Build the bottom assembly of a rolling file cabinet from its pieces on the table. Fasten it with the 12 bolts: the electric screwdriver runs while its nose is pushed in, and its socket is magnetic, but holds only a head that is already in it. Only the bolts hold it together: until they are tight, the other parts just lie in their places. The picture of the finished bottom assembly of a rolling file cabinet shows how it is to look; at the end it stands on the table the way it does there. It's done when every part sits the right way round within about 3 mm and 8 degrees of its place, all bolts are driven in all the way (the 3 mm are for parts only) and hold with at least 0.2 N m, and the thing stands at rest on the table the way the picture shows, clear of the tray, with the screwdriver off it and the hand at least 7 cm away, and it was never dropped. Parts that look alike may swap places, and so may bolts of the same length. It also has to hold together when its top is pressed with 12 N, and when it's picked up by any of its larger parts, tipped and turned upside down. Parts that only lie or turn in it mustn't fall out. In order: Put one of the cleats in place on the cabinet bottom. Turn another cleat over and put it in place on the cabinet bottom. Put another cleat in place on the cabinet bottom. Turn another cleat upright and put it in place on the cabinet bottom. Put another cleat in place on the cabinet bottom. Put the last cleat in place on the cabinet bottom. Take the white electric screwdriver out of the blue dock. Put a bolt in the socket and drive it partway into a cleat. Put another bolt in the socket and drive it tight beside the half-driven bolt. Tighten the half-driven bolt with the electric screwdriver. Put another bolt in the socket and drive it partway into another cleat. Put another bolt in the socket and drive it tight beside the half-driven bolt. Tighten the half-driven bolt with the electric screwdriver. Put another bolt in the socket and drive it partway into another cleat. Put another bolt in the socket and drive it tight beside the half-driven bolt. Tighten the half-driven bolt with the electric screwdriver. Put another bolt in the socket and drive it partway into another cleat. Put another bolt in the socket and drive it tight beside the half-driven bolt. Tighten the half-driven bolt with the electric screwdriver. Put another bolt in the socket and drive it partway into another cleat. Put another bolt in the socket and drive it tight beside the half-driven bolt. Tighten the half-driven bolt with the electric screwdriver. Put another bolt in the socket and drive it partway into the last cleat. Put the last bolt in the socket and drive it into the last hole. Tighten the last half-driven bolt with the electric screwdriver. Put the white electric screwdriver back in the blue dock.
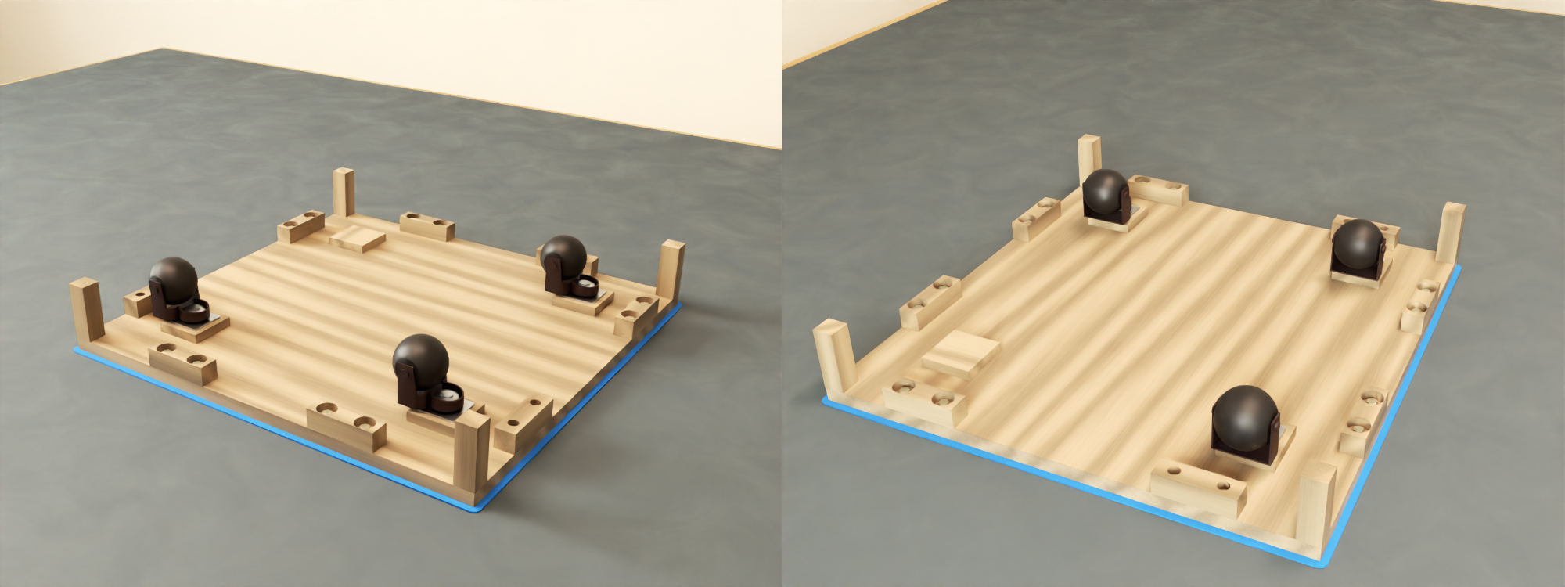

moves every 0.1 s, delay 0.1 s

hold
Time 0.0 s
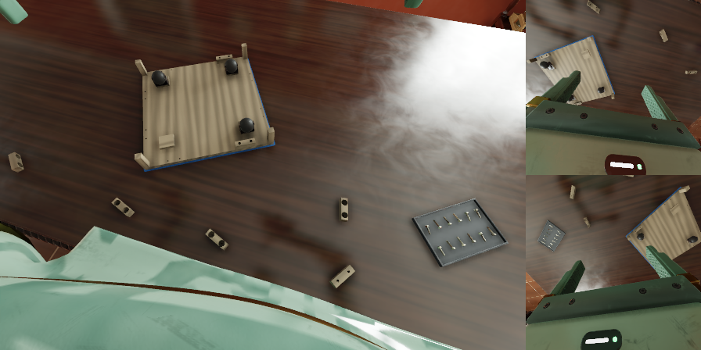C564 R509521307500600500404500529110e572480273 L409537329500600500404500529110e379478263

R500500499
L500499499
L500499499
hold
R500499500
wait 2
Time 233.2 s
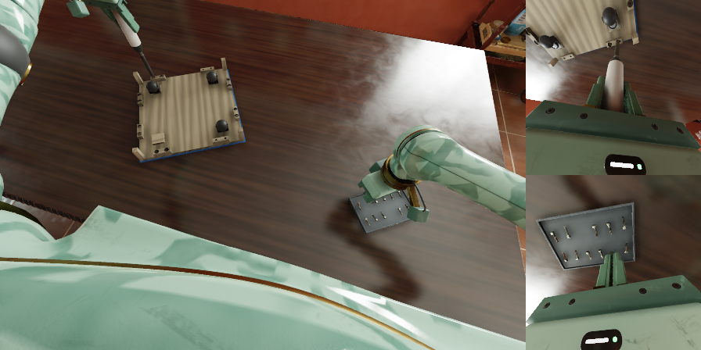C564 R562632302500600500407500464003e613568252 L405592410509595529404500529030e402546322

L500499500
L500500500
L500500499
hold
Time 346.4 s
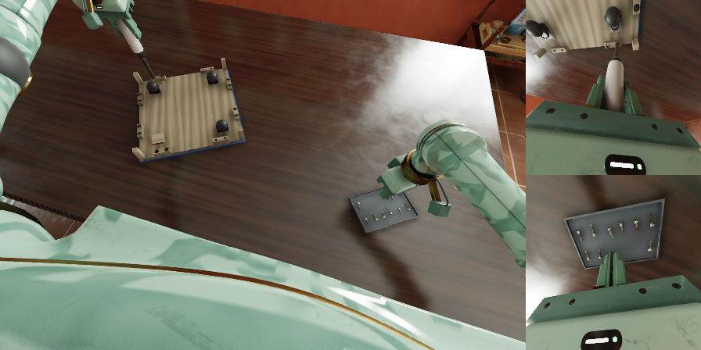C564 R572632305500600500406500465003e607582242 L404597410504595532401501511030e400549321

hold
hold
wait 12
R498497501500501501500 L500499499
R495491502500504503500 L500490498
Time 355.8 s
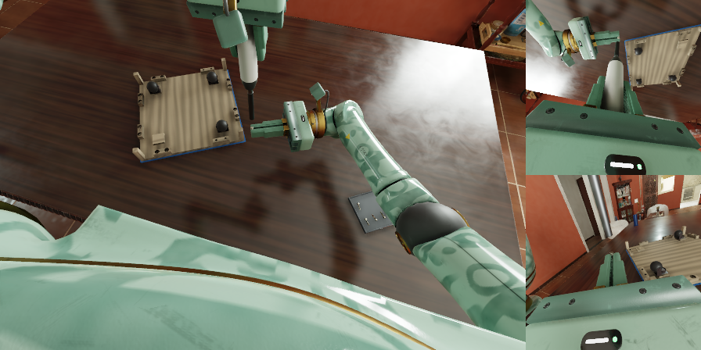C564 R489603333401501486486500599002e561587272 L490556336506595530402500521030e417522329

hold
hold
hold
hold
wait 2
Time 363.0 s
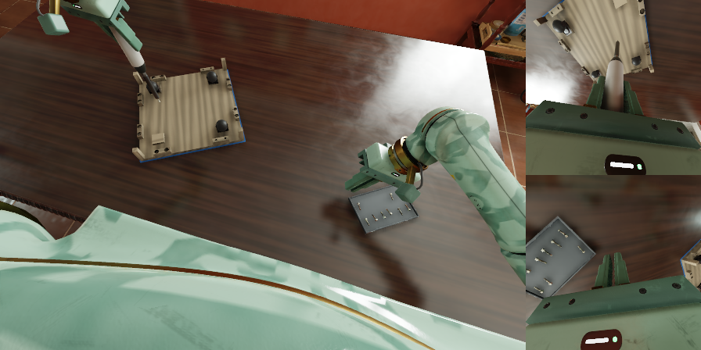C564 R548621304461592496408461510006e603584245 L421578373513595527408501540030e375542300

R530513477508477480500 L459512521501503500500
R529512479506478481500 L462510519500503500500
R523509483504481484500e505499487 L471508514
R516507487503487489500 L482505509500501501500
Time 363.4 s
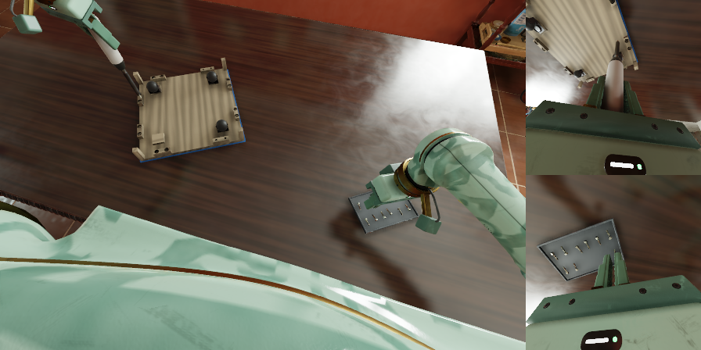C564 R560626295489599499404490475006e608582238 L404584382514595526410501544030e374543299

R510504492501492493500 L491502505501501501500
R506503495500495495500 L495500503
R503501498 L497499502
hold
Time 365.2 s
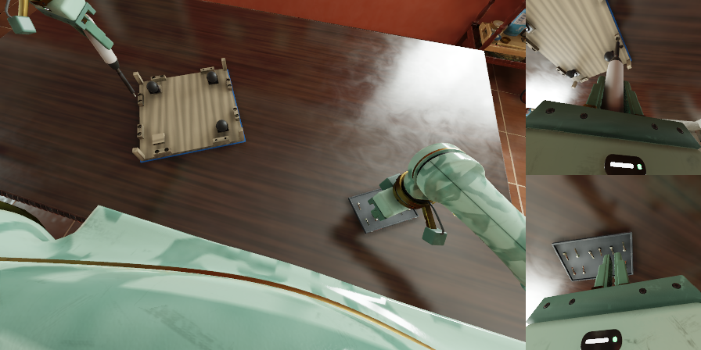C564 R564631292499600500407499462006e608583235 L399585384513595527411500545030e375544300

R501510500
R501507500
R500505499
hold
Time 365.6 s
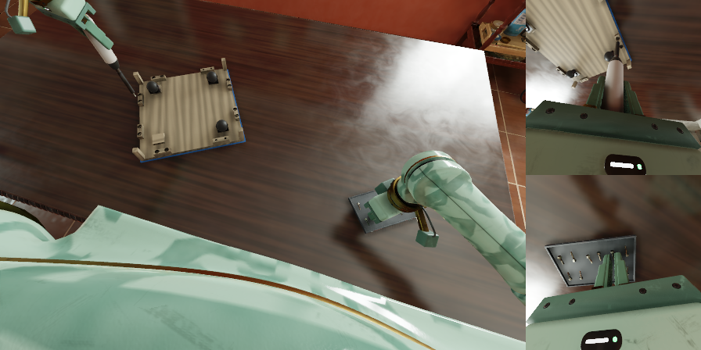C564 R565635292500600501408500461006e607585233 L399585384513595527411500545030e375544300

R500501500
R500500500
R500500500500500500497
hold
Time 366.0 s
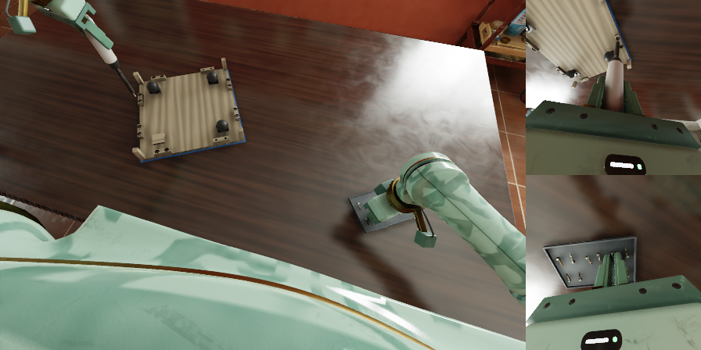C564 R564636292500600501408500461006e607586233 L399585384513595527411500545030e375544300

hold
hold
R500500499500500500497
hold
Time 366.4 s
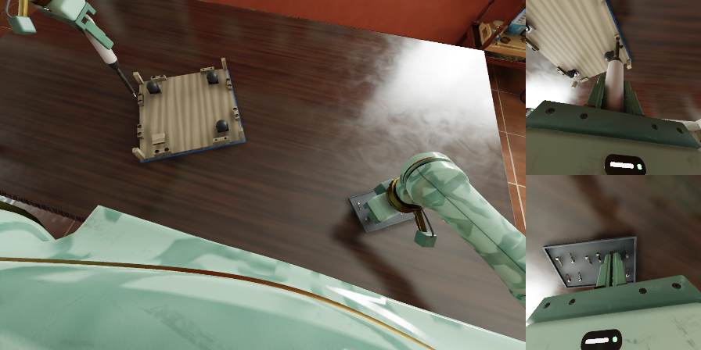C564 R564636292500600501408500461002e607586233 L399585384513595527411500545030e375544300

hold
R501500499500500500504
hold
R500500500
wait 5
R500499499500500500509
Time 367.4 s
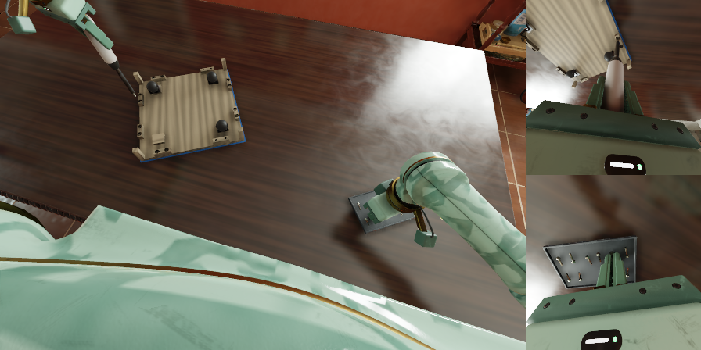C564 R564636292500600501408500461002e607585233 L399585384513595527411500545030e375544300

R500496499
R501492499
R501490498500500500509
R500491498
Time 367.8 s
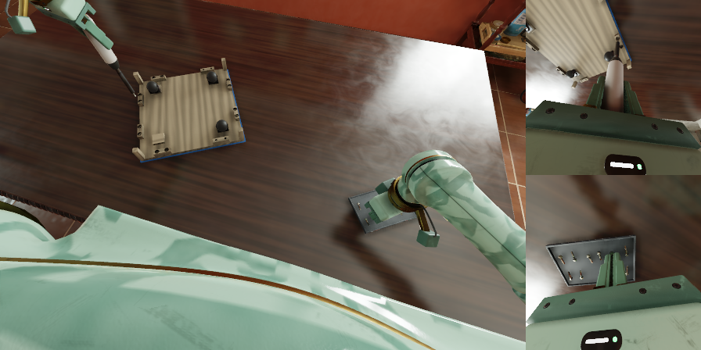C564 R565634292500600501408500461002e607585234 L399585384513595527411500545030e375544300

R500494499
hold
hold
hold
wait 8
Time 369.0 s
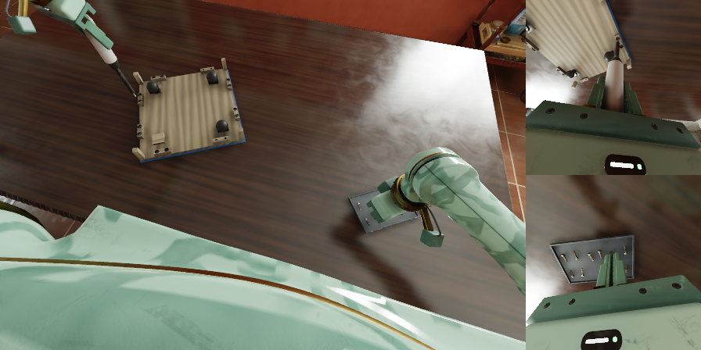C564 R565632292500600500408500461003e608584234 L399585384513595527411500545030e375544300

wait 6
L500501500
L502507502
L503513503
L503514501
L501510499
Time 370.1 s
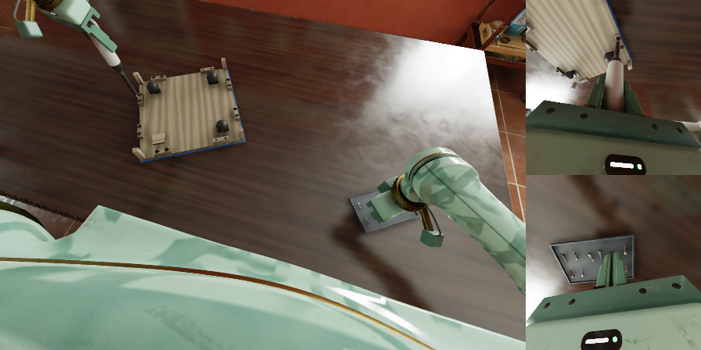C564 R565632292500600500408500461003e608584234 L400589385513595527411500545030e376545300

L500505498
L499502498
hold
L500500499
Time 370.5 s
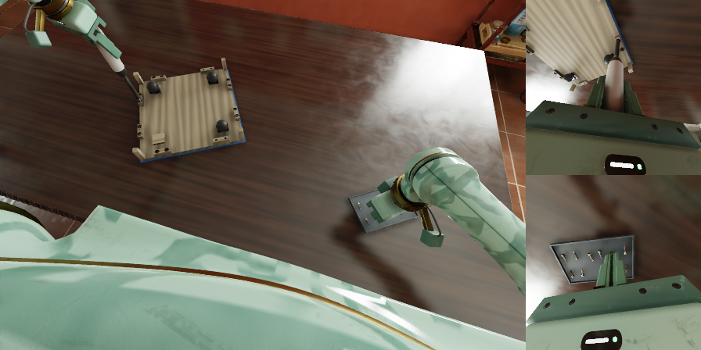C564 R565632292500600500408500461003e608584234 L400592385513595527411500545030e376546300

L501499500
L500499501
L499499501
L498499500
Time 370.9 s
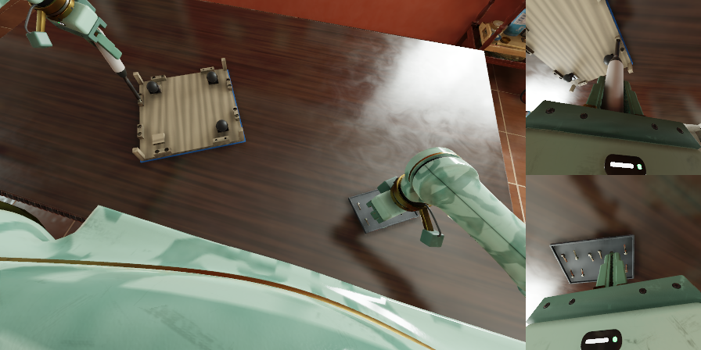C564 R565632292500600500408500461003e608584234 L400593385513595527411500545030e376547300

L498499498
L500499497500500500500
L502499498
hold
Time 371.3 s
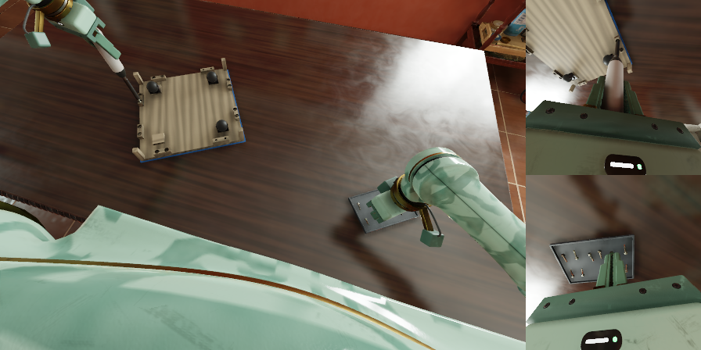C564 R565632292500600500408500461003e608584234 L400593385514595527411500545030e376546300

L503499501
hold
L500500500
L498500500
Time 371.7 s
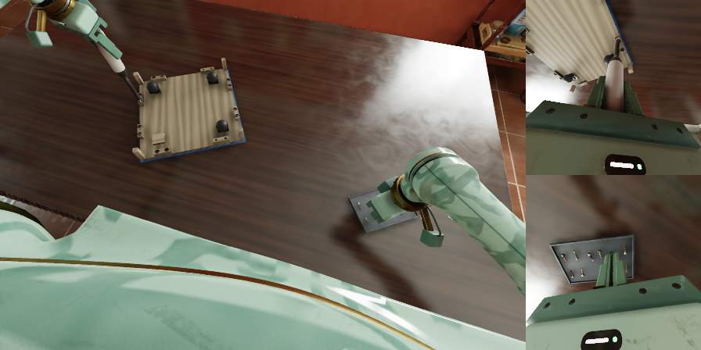C564 R565632292500600500408500461003e608584234 L401593385513596527411500545030e376547300

hold
L498499499
hold
hold
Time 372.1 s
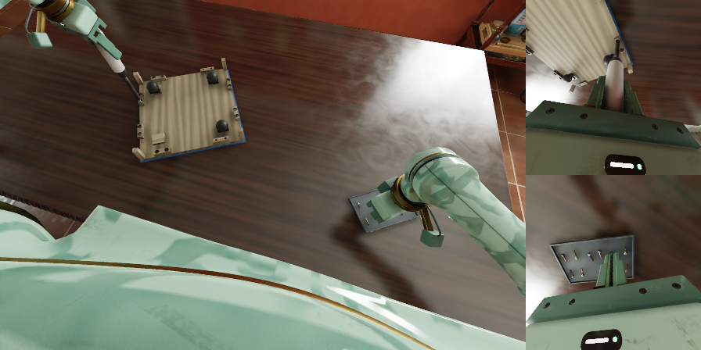C564 R565632292500600500408500461003e608584234 L400593385514595527411500545030e376547300

hold
hold
hold
hold
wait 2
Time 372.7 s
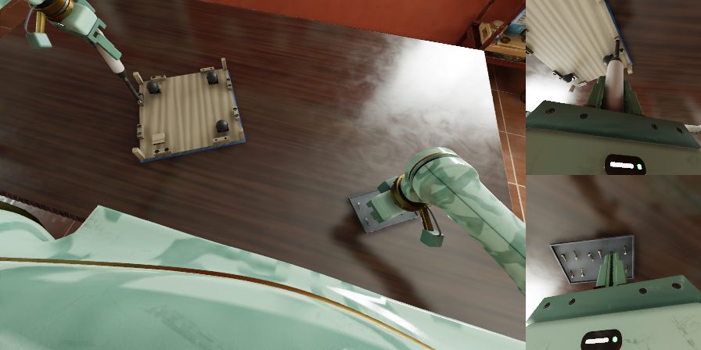C564 R565632292500600500408500461003e608584234 L400593385514595527411500545030e376547300

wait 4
L500500499
L500502499
L500502499
L500501499
hold
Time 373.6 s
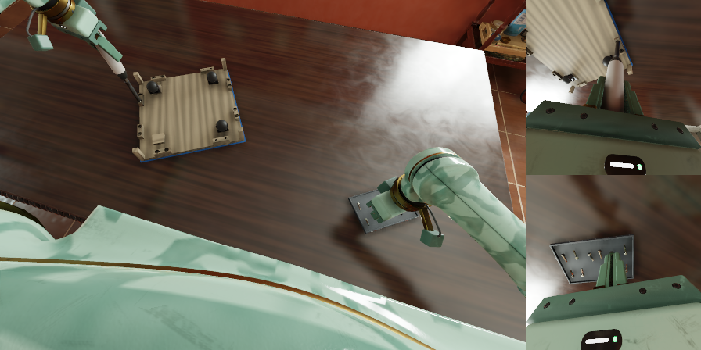C564 R565632292500600500408500461003e608584234 L400594385514595527411500545030e376547300

L500499499
L501499500
hold
L500499500
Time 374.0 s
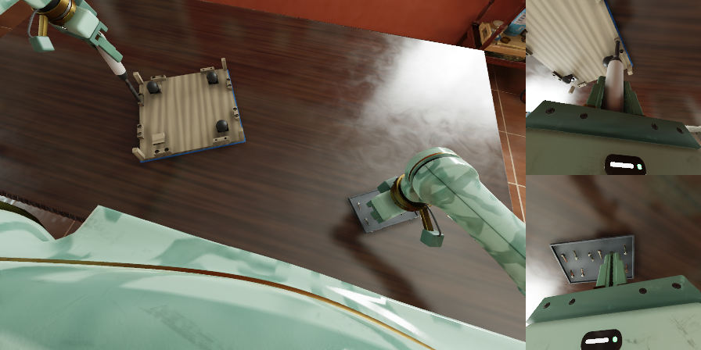C564 R565632292500600500408500461003e608584234 L400595385514595527411500545030e376547300

L498499500
L497499499
L498499498
L500499497
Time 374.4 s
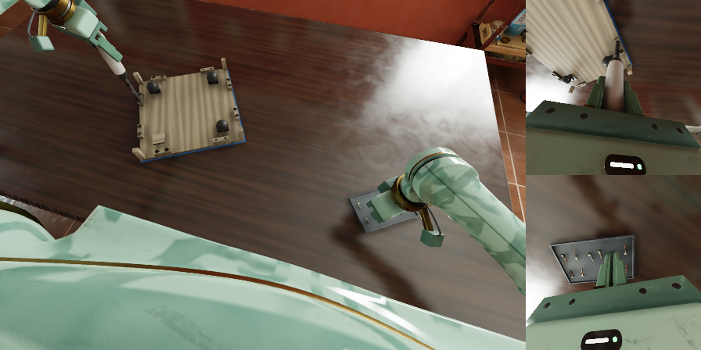C564 R565632292500600500408500461003e608584234 L399595385514595527411500545030e376547300

L502499497
L503500498
L503500500
L502500502
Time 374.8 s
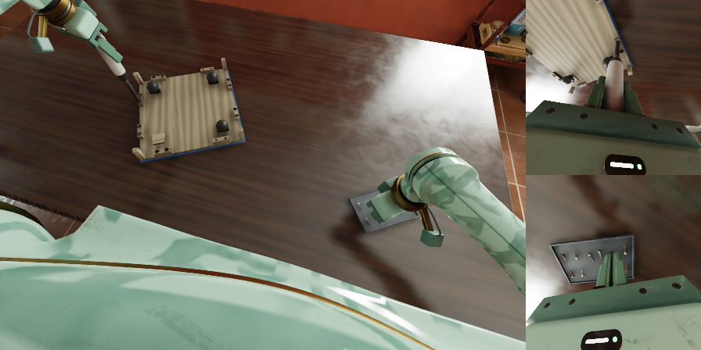C564 R565632292500600500408500461003e608584234 L400595385514595527411500545030e376547299

hold
L499500502
L498500501
L498500500
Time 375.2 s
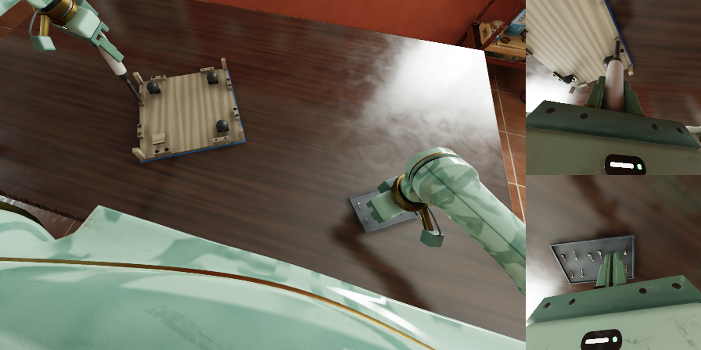C564 R564632292500600500408500461003e608584234 L400595385514595526411500545030e376547300

L500500498
hold
L500501499
L500501499
